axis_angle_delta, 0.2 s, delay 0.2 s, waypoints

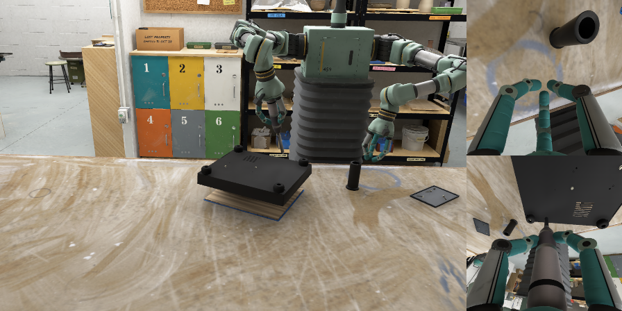R 577 -286 278, -22 28 -93, -83 -56 3, 23, tips 0 -17 145, 22 11 147, -14 7 145. L 436 87 94, 9 -24 -97, 31 -91 26, 12, tips 0 14 147, 12 -7 146, -12 -7 147. Base. Camera 1805 -383 641, -93 -3 -38, -4 100 1

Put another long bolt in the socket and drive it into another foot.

right position: 4.4 -7.5 -0.4; rotation: -0.76 -0.65 0.00 19.0; gripper: 2.2; thumb: 0.0 2.8 -1.8; index: -4.3 -2.3 -3.5; middle: 3.5 -1.7 -2.9
left position: 4.1 7.8 -0.6; rotation: -0.08 0.36 0.93 31.6; gripper: 1.1; thumb: 0.0 0.0 0.0; index: 0.0 0.0 0.0; middle: 0.0 0.0 0.0
base: 0.0 0.0 0.0
